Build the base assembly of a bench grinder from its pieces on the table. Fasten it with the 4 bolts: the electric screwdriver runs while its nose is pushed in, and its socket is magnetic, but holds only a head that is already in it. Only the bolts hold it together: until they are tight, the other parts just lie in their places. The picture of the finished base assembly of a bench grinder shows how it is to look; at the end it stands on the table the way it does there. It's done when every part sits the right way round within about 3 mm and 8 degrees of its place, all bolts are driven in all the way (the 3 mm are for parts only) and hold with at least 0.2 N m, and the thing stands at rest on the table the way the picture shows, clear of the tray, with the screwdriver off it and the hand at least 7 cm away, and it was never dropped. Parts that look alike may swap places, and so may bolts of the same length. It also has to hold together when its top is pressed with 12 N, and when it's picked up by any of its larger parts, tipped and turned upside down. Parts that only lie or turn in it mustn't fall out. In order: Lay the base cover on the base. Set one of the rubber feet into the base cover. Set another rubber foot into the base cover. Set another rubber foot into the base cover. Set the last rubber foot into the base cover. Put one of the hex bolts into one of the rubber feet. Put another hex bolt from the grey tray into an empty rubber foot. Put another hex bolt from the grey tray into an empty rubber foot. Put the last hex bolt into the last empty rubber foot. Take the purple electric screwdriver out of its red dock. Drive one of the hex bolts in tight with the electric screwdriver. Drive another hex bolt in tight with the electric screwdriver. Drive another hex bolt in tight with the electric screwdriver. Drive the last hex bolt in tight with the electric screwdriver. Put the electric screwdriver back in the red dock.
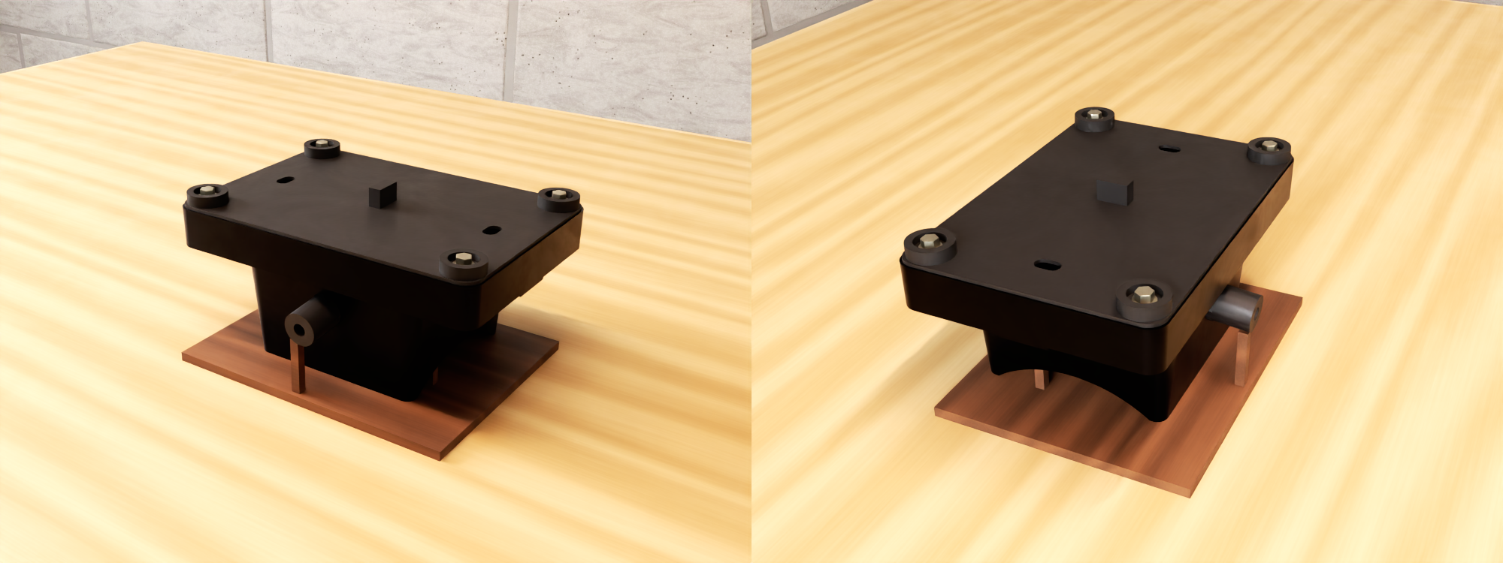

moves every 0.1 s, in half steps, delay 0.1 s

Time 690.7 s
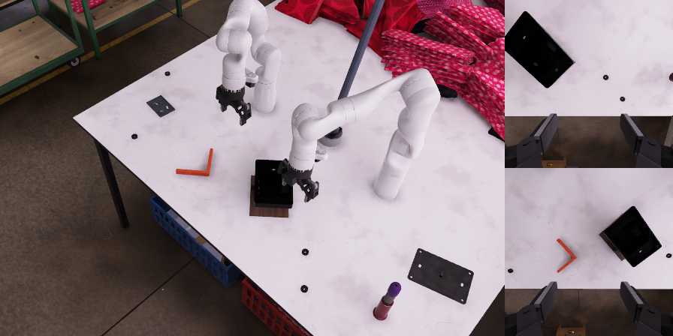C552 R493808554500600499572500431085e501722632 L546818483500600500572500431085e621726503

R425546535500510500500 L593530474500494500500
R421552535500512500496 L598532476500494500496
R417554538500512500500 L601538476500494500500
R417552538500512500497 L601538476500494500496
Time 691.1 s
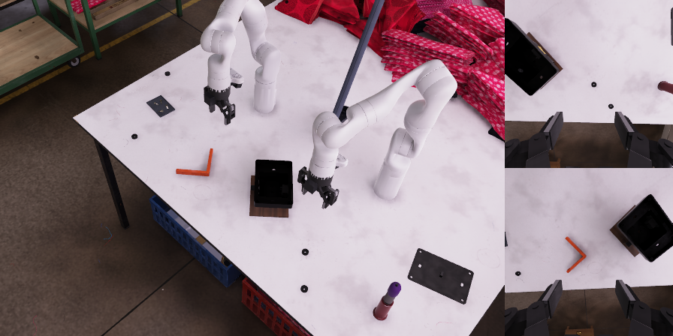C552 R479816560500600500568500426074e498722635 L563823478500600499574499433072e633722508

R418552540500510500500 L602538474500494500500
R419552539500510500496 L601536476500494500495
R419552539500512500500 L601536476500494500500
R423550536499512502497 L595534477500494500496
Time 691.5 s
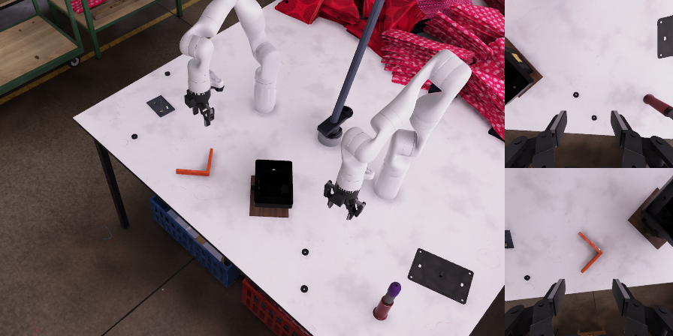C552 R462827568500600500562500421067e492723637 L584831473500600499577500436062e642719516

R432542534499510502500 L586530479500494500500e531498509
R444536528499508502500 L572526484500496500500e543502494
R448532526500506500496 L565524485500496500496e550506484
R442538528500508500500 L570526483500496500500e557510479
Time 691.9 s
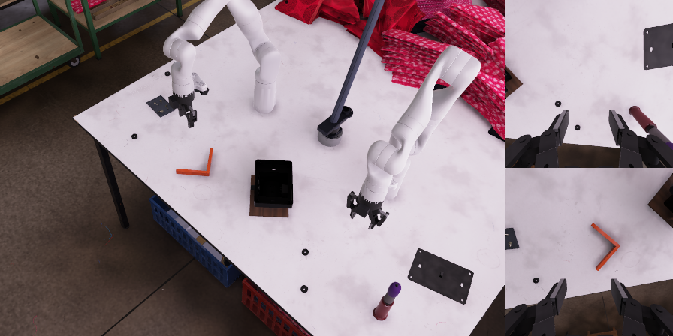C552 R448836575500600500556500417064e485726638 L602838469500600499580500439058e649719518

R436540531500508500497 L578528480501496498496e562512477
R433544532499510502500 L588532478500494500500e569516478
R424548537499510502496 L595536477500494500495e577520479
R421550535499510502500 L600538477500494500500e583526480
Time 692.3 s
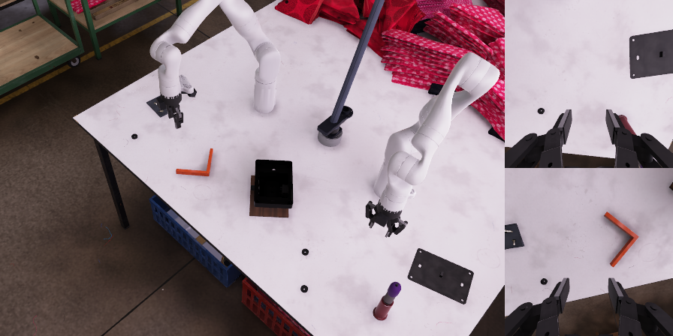C552 R435845582500600500551500414056e477729638 L618844465500600500581500442050e662721514

R417552538500512500497 L600538477498494499496e587530480
R420552537500512500500 L601538476498494499500e588534483
R419552539500512500496 L601538476501494498496e587540485
R419554539499510502500 L602536474501494498500e588544487
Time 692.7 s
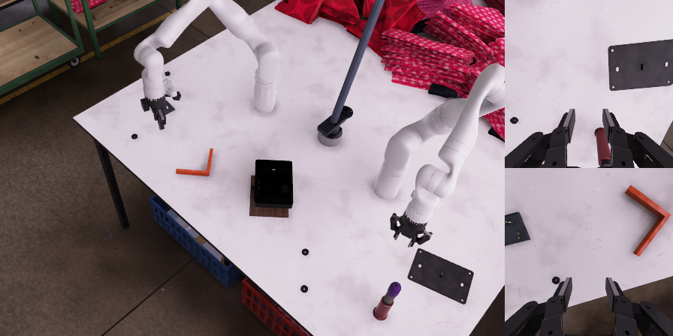C552 R418855589500600500544500410049e466736638 L639852460499600499584500445041e680727510

R419552539499510502496 L601536476499494497495e592550493
R420552541500512500500 L603538476498494499500e595558497
R419552539500512500497 L601538476498494499497e596566500
R428554534499510502500 L595538477501494498500e590570502
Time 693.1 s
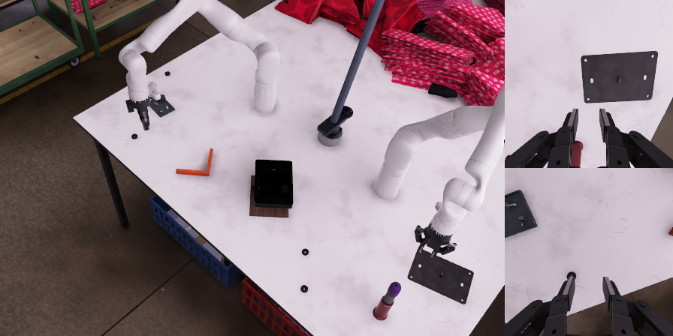C552 R402866598500600500537500407041e454746640 L660859455499600500586500449031e700738508

R442558528499510502500 L584536478501494498500e580570501
R464552516499508502500 L562536483e566566497
R482542505501506503500 L534534490499496497500e549558490
R495524502 L511526496
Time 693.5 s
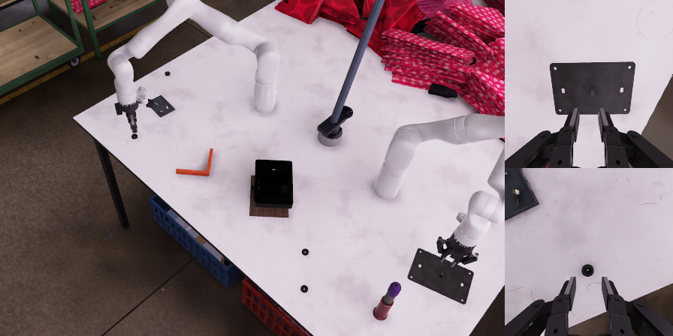C552 R389878603500600499530499405038e444756641 L677867450499600500588501452028e718753509

R501510498500500500503 L501512498499500497503
R500502500500500500503 L498502499500500500503
R500500500500500500503 L499500502500500500503
R501500498500500500496 L500500500500500500495
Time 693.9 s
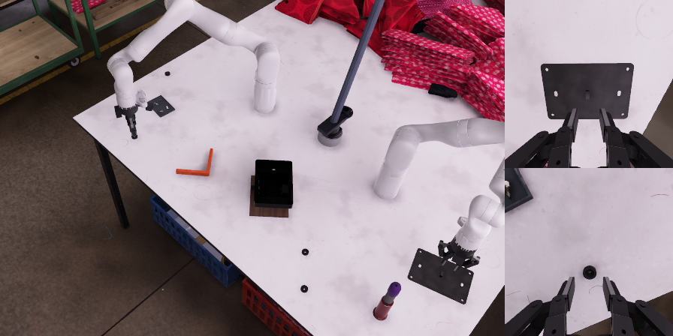C552 R389881604500600500529500404041e443757640 L679870450500600500588500453031e721758507

hold
R500500500
hold
hold
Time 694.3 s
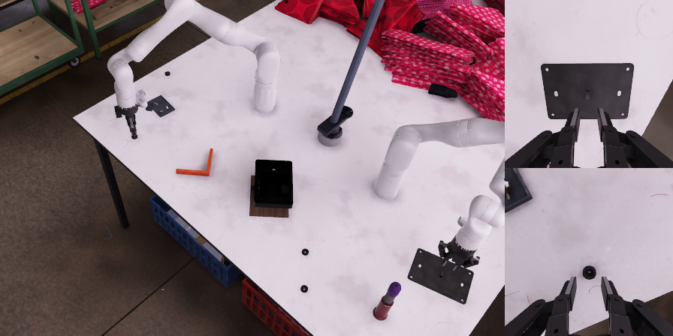C552 R389881603500600500529500404037e443757640 L679870450500600500588500453026e721758507

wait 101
L500502500
L500512500
L499524502e508516488
L498540504
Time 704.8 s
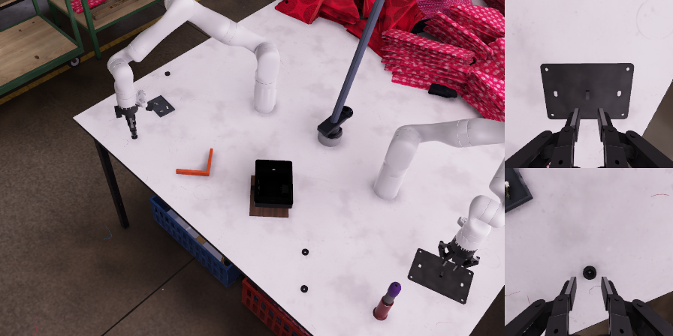C552 R389881604500600500529500404037e443757640 L679871450500600500588500453026e721758507

L498552504
L498554504
L499546502
L501536503
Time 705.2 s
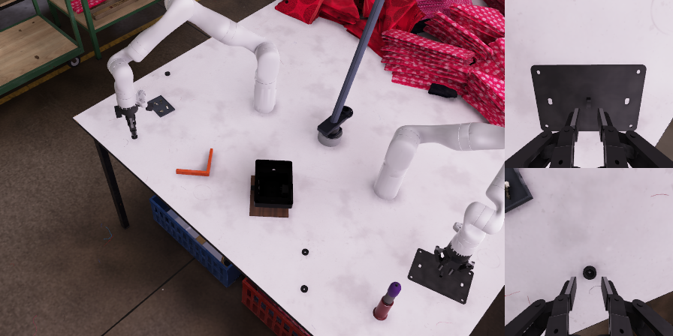C552 R389881604500600500529500404037e443757640 L678881450500600500588500453026e724763503

L501526503
L500520500
L498516499
L500510500
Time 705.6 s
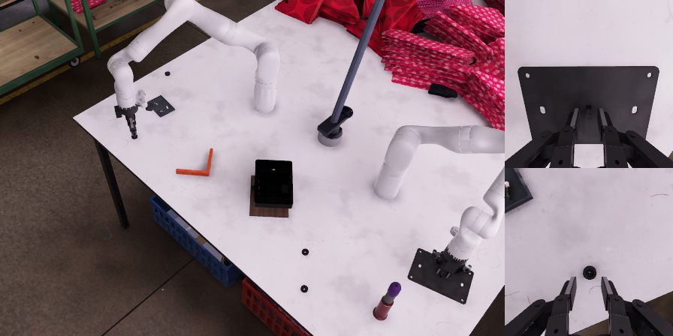C552 R389881604500600500529500404037e443757640 L678887451500600500588500453026e724767500

L500506500501498498500
L500502500
hold
hold
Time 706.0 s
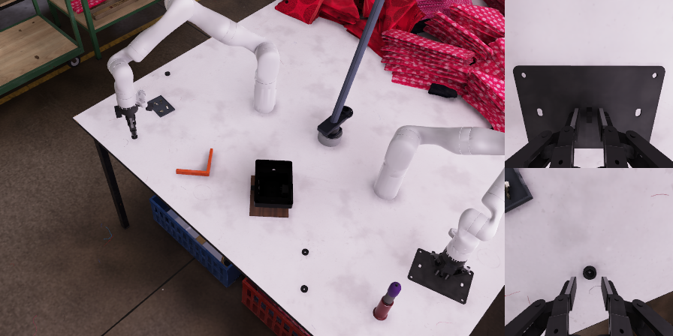C552 R389881604500600500529500404037e443757640 L678889450500600500589500454026e724767499

L500500500500500500474
hold
hold
hold
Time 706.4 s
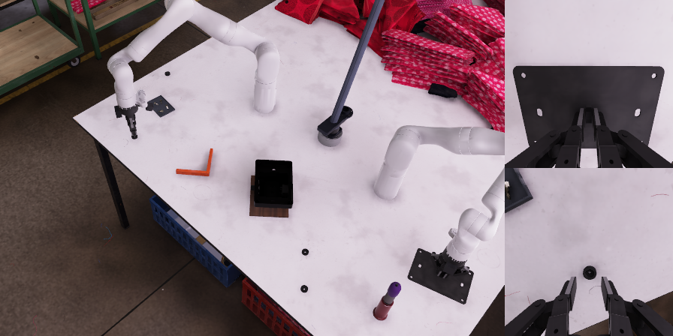C552 R389881604500600500529500404037e443757640 L678889450500600500589500454007e724767499

hold
hold
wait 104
L500494500
L500480500
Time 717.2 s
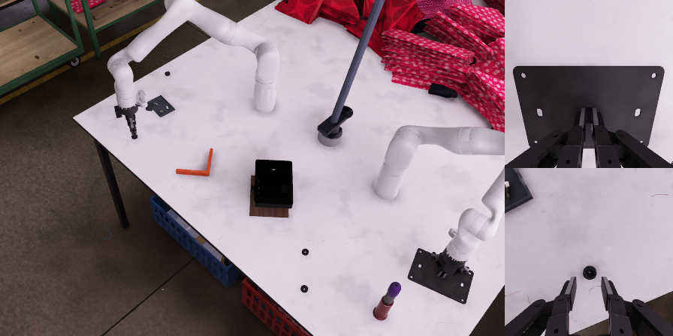C552 R389881604500600500529500404037e443757640 L678889451500600500589500454007e724767499

L494462504500502500500e497480521
L476440513498506499500
L449436527500510500500
L430442535500516500500
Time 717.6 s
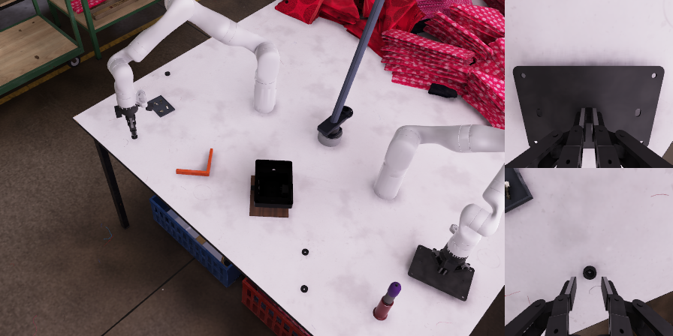C552 R389881604500600500529500404037e443757640 L676882452500600500588500452007e723763502

L415456543502518501500
L409460545500520500500
L407462546500520500500e455464483
L408462547500520500500
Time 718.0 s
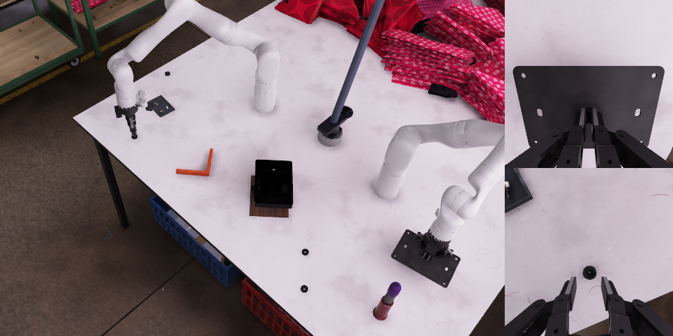C552 R389881604500600500529500404037e443757640 L660872460501600499581499442007e714753501

L408464549502520501500
L408464549501520503500
L408468549501520503500
L406472548500520500500
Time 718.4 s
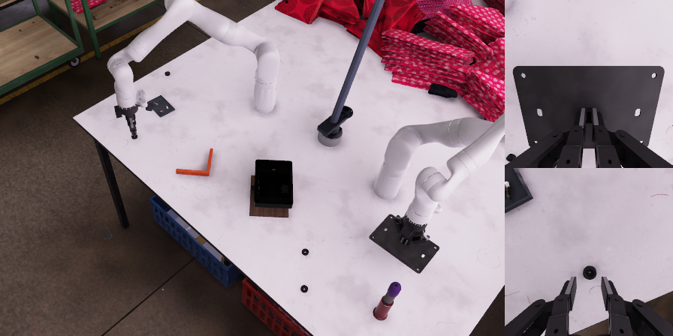C552 R389881604500600500529500404037e443757640 L641865470501600499572499431007e703746497

L403476549502520501500
L403478549502520501500
L403482549502520501500
L403484549499520502500
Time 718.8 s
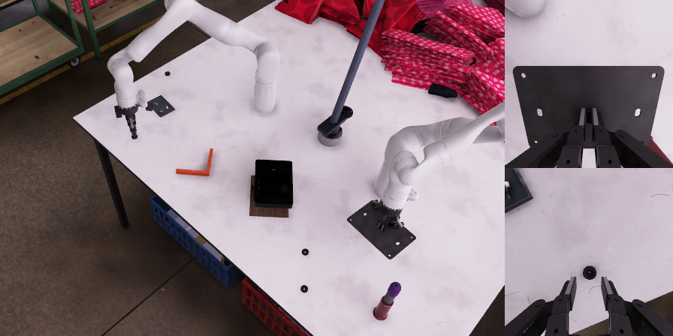C552 R389881604500600500529500404037e443757640 L621860481501600499562499421007e687740491

L401484548501520503500
L402486550502520501500
L400488550502520501500
L402492550499520502500
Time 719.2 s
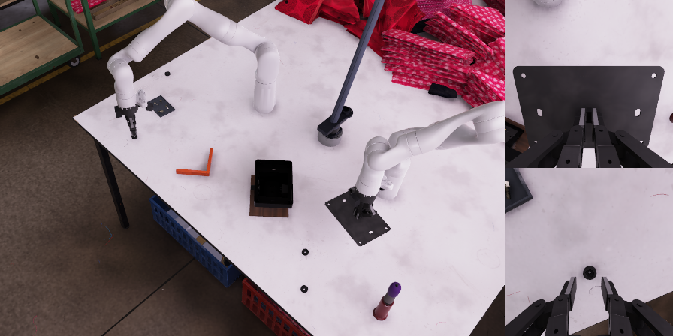C552 R389881604500600500529500404037e443757640 L601857491501600500550499413007e667736483

L402492550499518502500
L404492551502520501500
L402492550502520501500
L402494550499520502500
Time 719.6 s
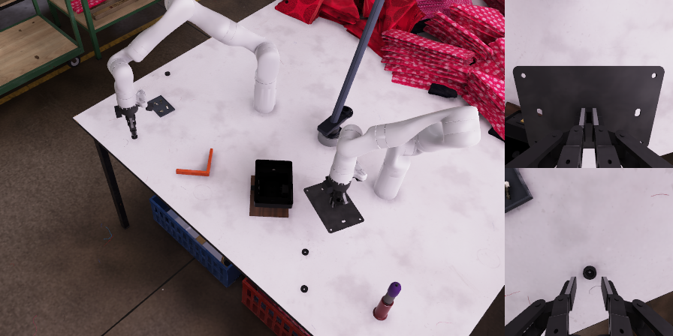C552 R389881604500600500529500404037e443757640 L581856502501600500537499407007e644737478

L402492550499520502500
L404492551499520502500
L404494551501518503500
L403494553500520500500
